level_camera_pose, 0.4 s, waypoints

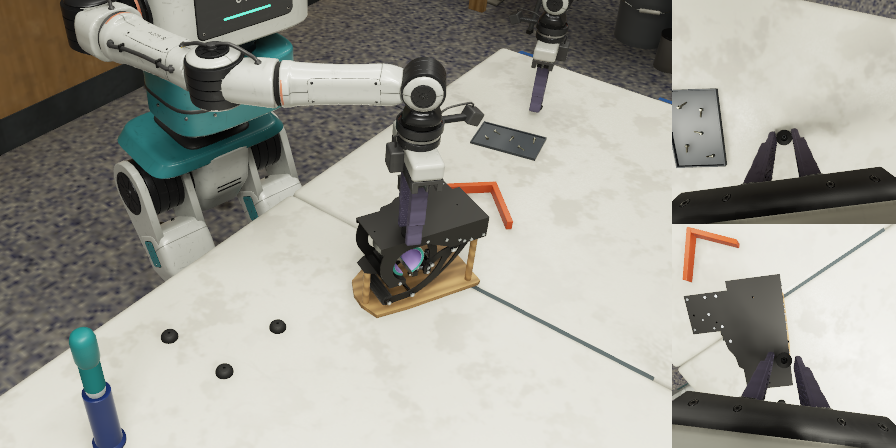R 131 803 986, 0 100 0, 18 0 -98, 37. L 488 950 1640, -1 100 0, 35 0 94, 28. Base. Camera 971, 1 63 78, 100 -2 0
R533701496500600500518500402037 L622738660499600500535500594028 B500500500

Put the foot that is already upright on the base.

R521695494500600500518500402042 L618729652500600500535500594025
